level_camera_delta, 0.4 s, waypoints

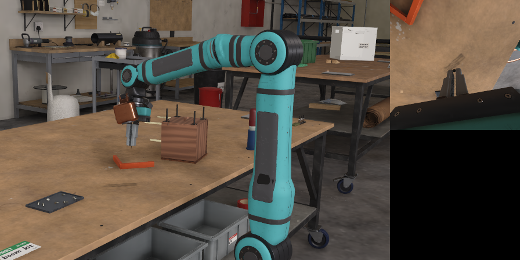R -205 419 1709, -4 97 -23, 95 -3 -30, 6. Base. Camera 555, 1 21 98, 100 -3 0

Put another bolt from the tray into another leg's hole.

R602452620538505488494 B500500500
